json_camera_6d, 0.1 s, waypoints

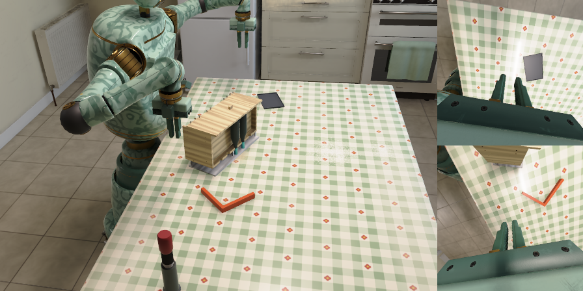R -136 -38 1401, 4 84 54, 96 12 -26, 10. L 110 -455 2029, 4 84 53, 96 12 -26, 20. Base. Camera 1723, -4 -84 -54
{"right": {"position": [-0.136, -0.038, 1.401], "rotation": [0.282, -0.526, 0.802, 0.959, 0.122, -0.257], "gripper": 0.010}, "left": {"position": [0.110, -0.455, 2.029], "rotation": [0.283, -0.521, 0.805, 0.958, 0.122, -0.258], "gripper": 0.020}, "base": [0.000, 0.000, 0.000]}

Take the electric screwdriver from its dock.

{"right": {"position": [-0.136, -0.037, 1.402], "rotation": [0.290, -0.521, 0.803, 0.956, 0.124, -0.265], "gripper": 0.010}, "left": {"position": [0.111, -0.455, 2.028], "rotation": [0.286, -0.520, 0.805, 0.958, 0.127, -0.259], "gripper": 0.020}, "base": [0.001, -0.050, 0.000]}
